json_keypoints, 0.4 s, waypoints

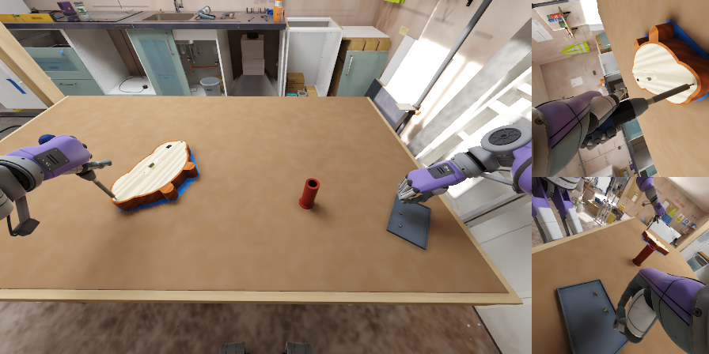R 459 -407 805, 0 0 -100, -1 100 0, 0, tips 17 39 106, 19 51 108, 6 43 71, -10 40 63. L 506 477 950, 61 70 -37, -75 66 3, 0, tips 63 -97 79, 20 -30 76, 5 -28 63, -11 -27 55. Base. Head 0 50. Camera 180 0 1249, 64 0 -77, 0 -100 0
{"right": {"points": [458.5, -406.8, 924.7, 458.8, -417.1, 804.7, 458.6, -397.1, 804.7], "thumb": [17.5, 38.6, 105.9], "index": [19.2, 50.9, 107.7], "middle": [6.1, 43.4, 71.0], "ring": [-9.9, 40.5, 63.3]}, "left": {"points": [433.1, 392.7, 994.6, 498.5, 483.7, 950.5, 513.4, 470.4, 949.9], "thumb": [63.2, -97.1, 78.9], "index": [20.5, -30.2, 75.6], "middle": [5.2, -28.0, 63.0], "ring": [-11.0, -27.2, 55.4]}, "base": [0.0, 0.0, 0.000], "head": [0.000, 0.871]}

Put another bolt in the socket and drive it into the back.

{"right": {"points": [458.4, -407.0, 924.7, 458.7, -417.2, 804.7, 458.5, -397.2, 804.7], "thumb": [17.9, 39.3, 105.0], "index": [19.2, 50.1, 107.3], "middle": [5.8, 43.8, 70.7], "ring": [-9.9, 40.4, 63.3]}, "left": {"points": [432.3, 392.9, 991.5, 497.4, 483.9, 947.0, 512.7, 470.4, 946.3], "thumb": [64.0, -96.2, 79.4], "index": [21.0, -31.4, 68.4], "middle": [5.3, -31.1, 58.3], "ring": [-11.1, -30.4, 51.8]}, "base": [0.0, -0.2, 0.000]}
